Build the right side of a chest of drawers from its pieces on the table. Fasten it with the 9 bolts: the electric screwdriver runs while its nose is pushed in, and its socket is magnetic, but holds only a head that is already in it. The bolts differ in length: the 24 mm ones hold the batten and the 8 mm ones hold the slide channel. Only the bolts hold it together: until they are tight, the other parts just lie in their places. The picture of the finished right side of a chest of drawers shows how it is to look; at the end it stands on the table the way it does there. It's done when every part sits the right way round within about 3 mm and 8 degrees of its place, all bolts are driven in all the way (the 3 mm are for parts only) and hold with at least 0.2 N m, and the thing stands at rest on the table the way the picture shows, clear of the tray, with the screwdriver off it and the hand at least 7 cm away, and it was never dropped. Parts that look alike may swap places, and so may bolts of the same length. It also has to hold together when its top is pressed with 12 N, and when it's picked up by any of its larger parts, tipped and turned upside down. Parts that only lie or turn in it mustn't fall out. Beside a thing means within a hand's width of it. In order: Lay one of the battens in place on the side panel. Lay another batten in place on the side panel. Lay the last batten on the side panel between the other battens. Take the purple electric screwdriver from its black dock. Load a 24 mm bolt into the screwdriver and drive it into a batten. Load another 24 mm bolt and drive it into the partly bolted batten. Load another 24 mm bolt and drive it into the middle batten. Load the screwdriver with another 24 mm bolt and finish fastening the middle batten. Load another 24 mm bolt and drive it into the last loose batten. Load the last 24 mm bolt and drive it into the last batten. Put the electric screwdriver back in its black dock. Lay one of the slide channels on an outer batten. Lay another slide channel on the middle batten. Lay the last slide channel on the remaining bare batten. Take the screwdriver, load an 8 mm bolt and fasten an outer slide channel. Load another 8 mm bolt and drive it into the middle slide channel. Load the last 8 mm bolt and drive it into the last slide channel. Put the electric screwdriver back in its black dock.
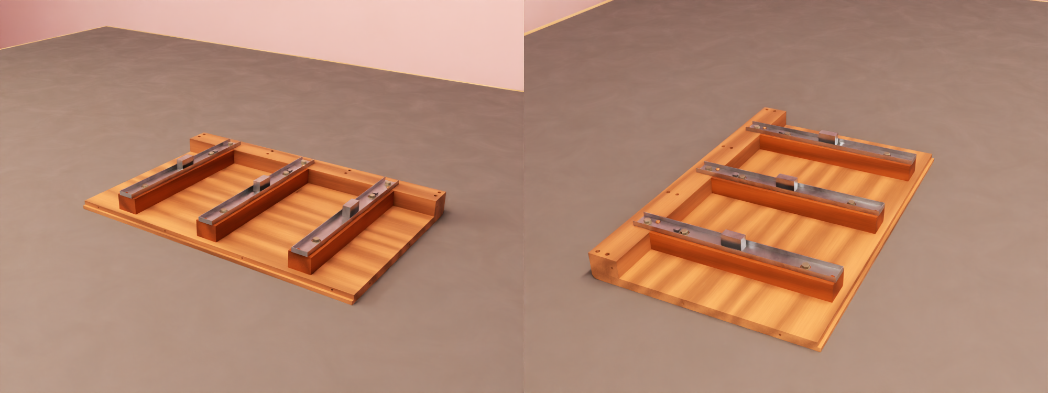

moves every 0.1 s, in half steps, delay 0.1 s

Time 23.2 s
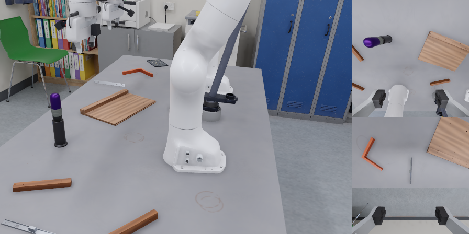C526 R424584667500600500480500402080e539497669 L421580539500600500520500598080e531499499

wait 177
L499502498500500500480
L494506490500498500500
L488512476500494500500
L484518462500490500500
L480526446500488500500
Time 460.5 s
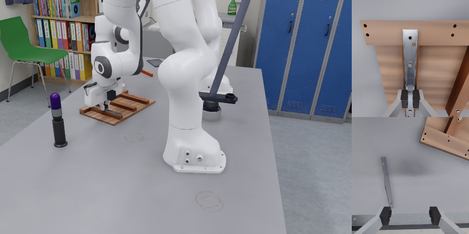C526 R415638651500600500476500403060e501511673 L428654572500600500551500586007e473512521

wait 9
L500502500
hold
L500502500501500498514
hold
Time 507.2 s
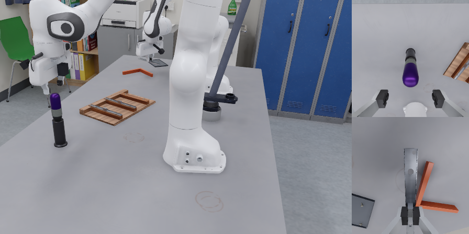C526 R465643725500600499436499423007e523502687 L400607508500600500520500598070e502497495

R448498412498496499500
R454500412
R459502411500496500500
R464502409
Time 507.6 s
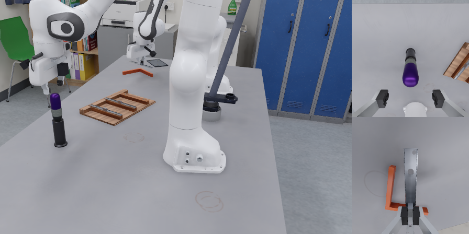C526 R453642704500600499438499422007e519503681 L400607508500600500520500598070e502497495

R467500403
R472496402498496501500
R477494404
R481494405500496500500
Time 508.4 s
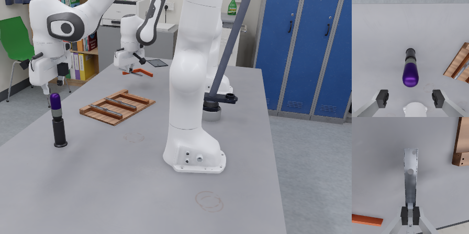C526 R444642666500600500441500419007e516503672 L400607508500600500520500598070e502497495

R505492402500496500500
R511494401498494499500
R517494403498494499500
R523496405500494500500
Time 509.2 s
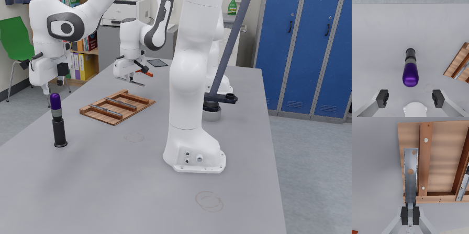C526 R450640625500600500446500416007e517503662 L400607508500600500520500598070e502497495

R517528455498496499500
R510532472
R504534487
R501530496
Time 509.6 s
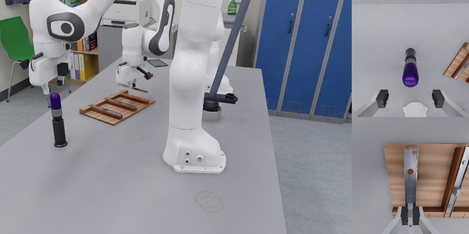C526 R454645615501600500448500415007e512506659 L400607508500600500520500598070e502497495

R499522502
R501512502
R501506502
hold
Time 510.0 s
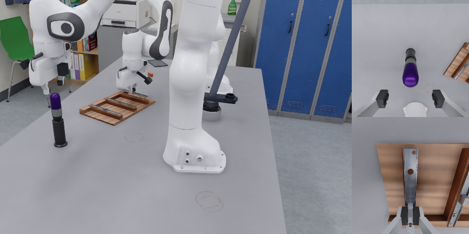C526 R454650615501600499448500415007e507509658 L400607508500600500520500598070e502497495

R500500500
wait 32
R501502498
R501506498502498501500
R502510499
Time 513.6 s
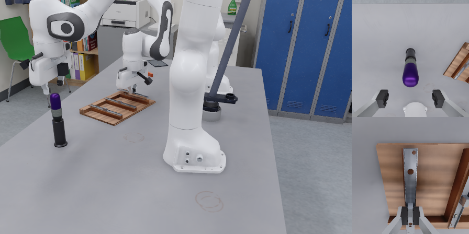C526 R454650615500600500448500414007e507509658 L400607508500600500520500598070e502497495

R502512499
R502514501
R501512498
R501508498
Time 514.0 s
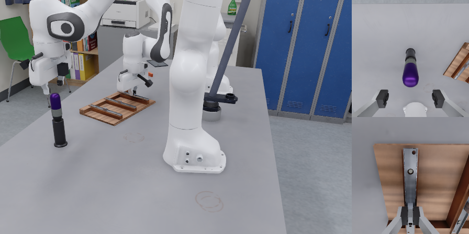C526 R454653615500600500449500414007e505510657 L400607508500600500520500598070e502497495

R500506500
hold
R500504500
hold
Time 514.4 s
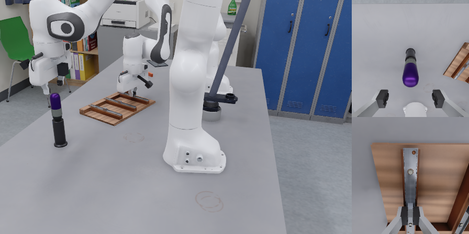C526 R454654615500600500448500414007e504511656 L400607508500600500520500598070e502497495

hold
R500502500
hold
hold
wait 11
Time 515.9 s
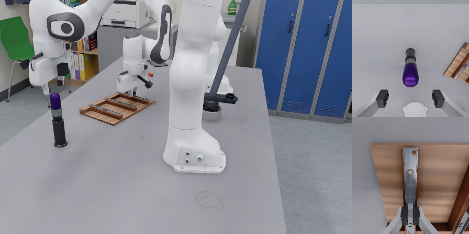C526 R454654615500600500448500414007e504511656 L400607508500600500520500598070e502497495

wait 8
R500502500500500500514
hold
hold
hold
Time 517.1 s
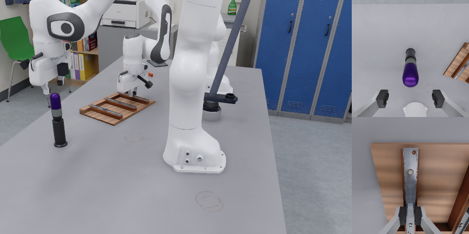C526 R454654615500600500448500414019e504511656 L400607508500600500520500598070e502497495

hold
hold
R500496500
R500488500
R500478500
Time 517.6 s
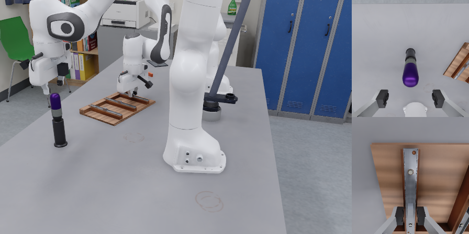C526 R454654615500600500449500414021e504511656 L400607508500600500520500598070e502497495

R500470500
R498462506
R496456513
R490456528501498498539
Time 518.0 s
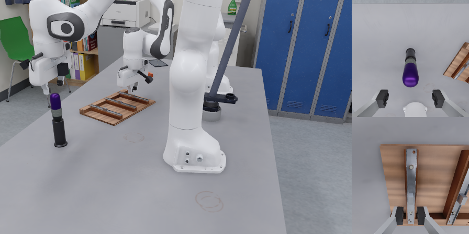C526 R454647615500600500449500414021e509508658 L400607508500600500520500598070e502497495

R484462543501496498500
R477474560500496500500
R472486575500496500500
R468496591501496498500
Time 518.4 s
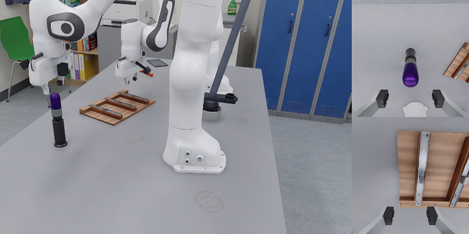C526 R450640626500600500451500413059e517503662 L400607507500600500520500598070e502497495

R467498601500494500500
R470500604500494500500
R475500603502496501500
R480502600502496501500
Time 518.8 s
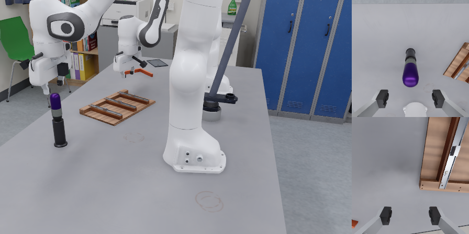C526 R444640647501600500455500411060e517503667 L400607507500600500520500598070e502497495

R483502603500496500500
R489502605500496500500
R492502608502496501500
R497500607502496501500
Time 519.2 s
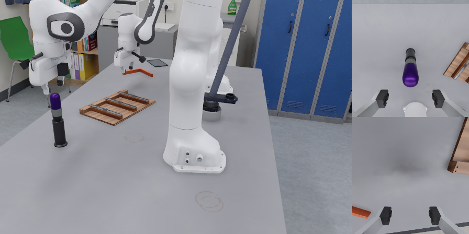C526 R441640669500600500459500409060e516503673 L400607508500600500520500598070e502497495

R500498610500496500500
R502496611500496500500
R505500607502496501500
R508502604502496501500
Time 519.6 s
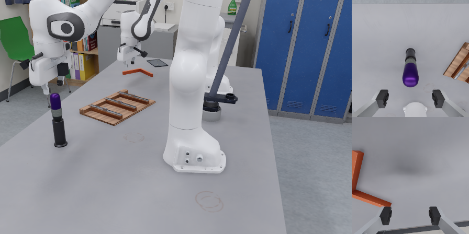C526 R441640692500600499462500407060e517503679 L400607507500600500520500598070e502497495

R515498602502496501500
R520496604500496500500
R527498603500496500500
R531500602500496500500
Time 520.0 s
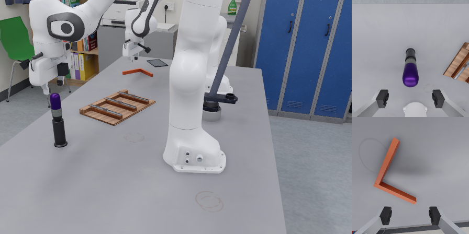C526 R445639714500600500466500406060e517504685 L400607508500600500520500598070e502497495

R532500601502496501500
R536500600502496501500
R539500596502496501500
R542496595500496500500
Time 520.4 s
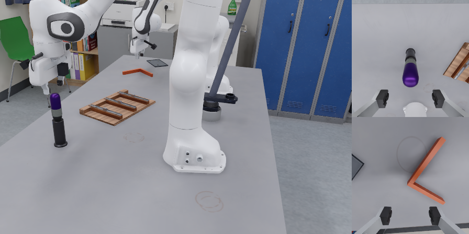C526 R452639736500600500470500405060e518505692 L400607508500600500520500598070e502497495

R547496592500496500500e515506534
R551496591500496500500
R554498586500494500500
R555498584502494501500
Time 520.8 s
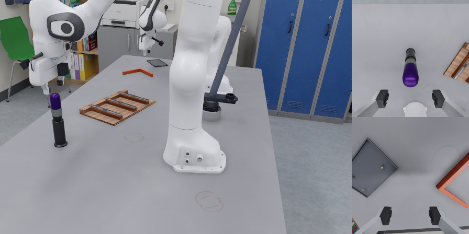C526 R462639755500600499473499404060e521506698 L400607507500600500520500598070e502497495

R559502583502494501500
R555502576500494500500
R546502563501496498500
R532498549502496499500
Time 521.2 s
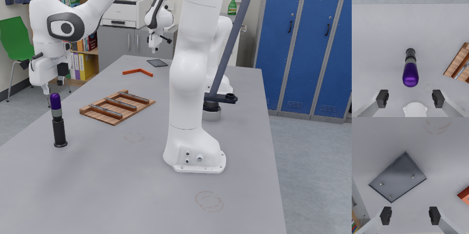C526 R474639772500600499478499402060e524508704 L400607507500600500520500598070e502497495

R523498536
R514498523
R507502510500500500500
hold
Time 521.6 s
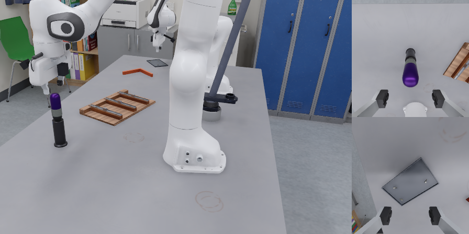C526 R479639779500600500480500402060e525509707 L400607508500600500520500598070e502497495

hold
R498498499
hold
hold
hold
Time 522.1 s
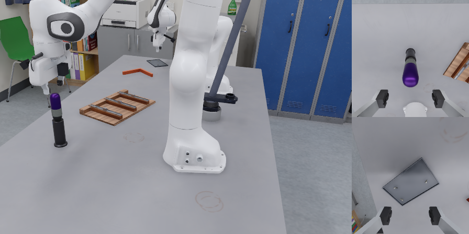C526 R479639779500600500480500402060e525509707 L400607508500600500520500598070e502497495

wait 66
R500500500500498500460
R499504502500492500460 L500504500
R499506504500486500460 L499508502500500500486
R500510508500472500464 L499518502
R499510512500458500500 L499524502
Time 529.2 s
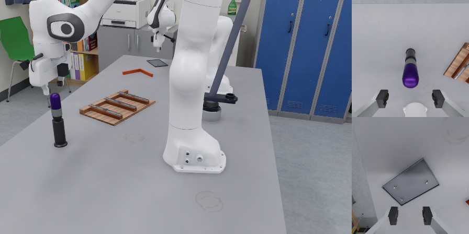C526 R479640779500600500485500401031e525509708 L400608508500600500520500598070e502497496

R498516514500448500500 L500530500
R496516515500440500500 L500532500
R495516517500436500500 L500536500
R493516517499436502500 L500534500
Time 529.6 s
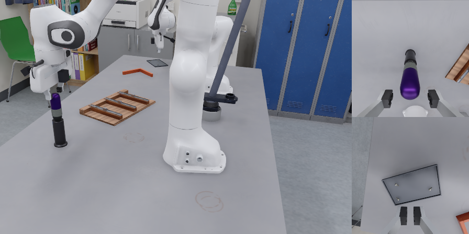C526 R478642782501600500523500403010e525512712 L400614508500600500520500598056e498498496

R496516515499436502500 L499530502
R498516516500436500500 L499524502
R496520515500440500500 L499518502
R498526516500446500500 L500512500
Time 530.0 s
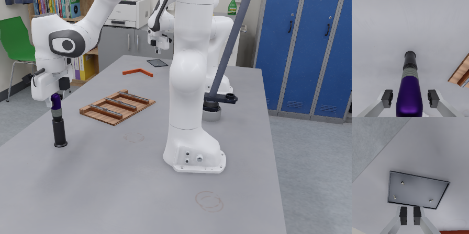C526 R477646785500600500566500425010e526515717 L400620508500600500520500598056e493499496

R497528512499458502500
R498526508501472502500
R497524503502484501500
R499518504
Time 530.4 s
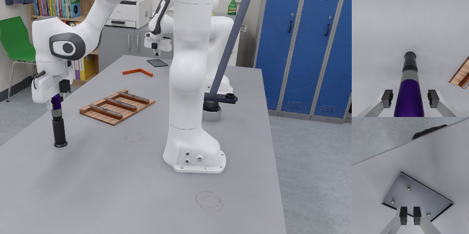C526 R477651788500600500587500450010e526519723 L400622508500600500520500598056e492499497

R499510502500500500500
hold
hold
hold
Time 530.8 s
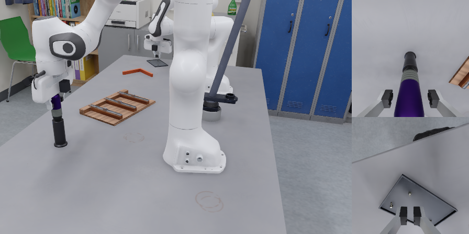C526 R476654788500600500588500452010e526521724 L400622508500600500520500598056e492499497

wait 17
R500502500
R500508500
R498514499500498500500
R498518499
R498518499
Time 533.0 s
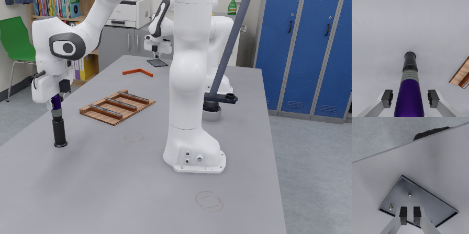C526 R476656788500600500588500453010e525522725 L400622508500600500520500598056e492499497

R500518500
R500516500
R500514500
R500508500
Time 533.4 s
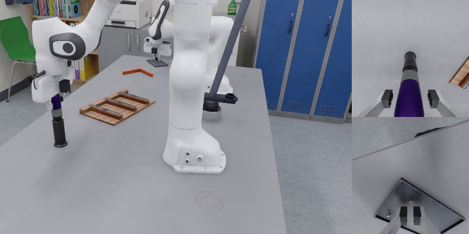C526 R476659788500600500588500453010e524524727 L400622508500600500520500598056e492499497

R500506500
R500504500
hold
hold
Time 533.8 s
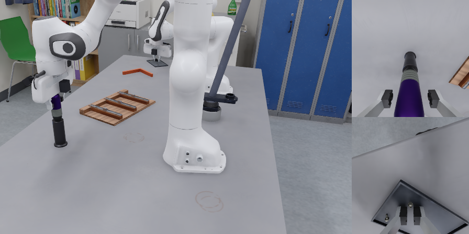C526 R476661788500600500588500453010e524525727 L400622508500600500520500598056e492499497

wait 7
R500500500500500500496 L500500500500498500460
L500500500500498500460
L500500500500500500460
L500500500500500500460
R500500500500500500497 L500500500500500500464
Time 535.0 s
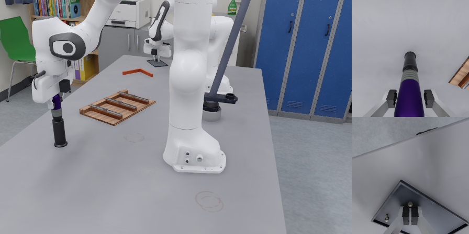C526 R476661788500600500588500453003e524525727 L400622508500600500520500598035e492499497

hold
L500498500
R500494500 L498490499
R500486500 L499478498
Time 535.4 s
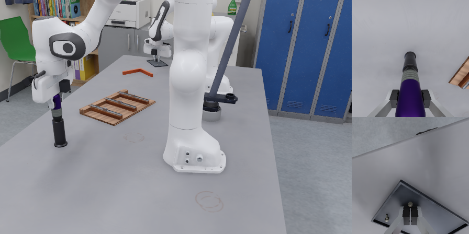C526 R476661788500600500588500453002e524525727 L400622508500600500520500598035e492499497

R499474498498502499500 L499460498
R498466491496504501500 L500444500
R494458477494510500500 L501426502
R491458460489520501500 L503414503
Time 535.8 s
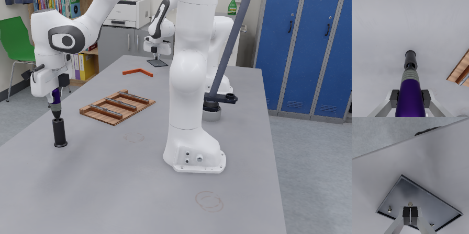C526 R476656787500600499588500452002e525522725 L400615508500600500520500598035e497498496

R483464443485530500500 L504408507
R479472427479538500500 L504412514
R476478410475544499500 L506424529
R475482399472550496500 L510440544
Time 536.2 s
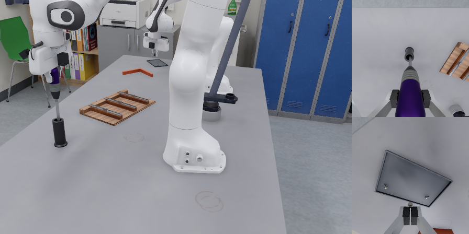C526 R472648774497599487573493432002e527514716 L401595510500600500520500598035e511497495

R474486393469552493500 L515458565
R474486393467550491500 L519472578
R471482392468550489500 L524482592
R468480393466550486500 L524486598
